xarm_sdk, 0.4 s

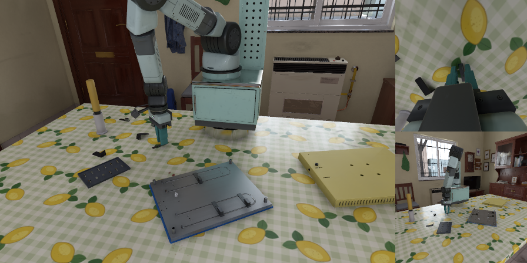R 184 -230 783, 0 0 -100, 67 75 0, 20. Camera 1001 154 1282, -85 -25 -46, -26 96 -4
arm.set_servo_cartesian([184.4, -230.4, 782.8, 179.9, -0.2, 138.3])
arm.set_gripper_position(178)

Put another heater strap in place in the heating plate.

arm.set_servo_cartesian([184.7, -230.4, 778.1, 179.9, -0.1, 138.3])
